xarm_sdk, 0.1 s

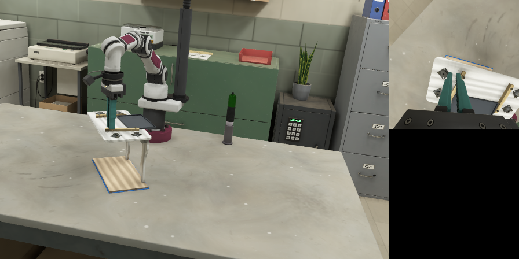R 537 1 222, 0 0 -100, -70 -71 0, 8. Camera 1778 473 669, -94 -15 -32, -19 98 9
arm.set_servo_cartesian([537.3, 1.4, 222.5, 179.8, 0.1, -44.5])
arm.set_gripper_position(90)

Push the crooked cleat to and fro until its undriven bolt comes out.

arm.set_servo_cartesian([537.5, 2.1, 223.9, 179.7, 0.1, -52.1])
arm.set_gripper_position(98)
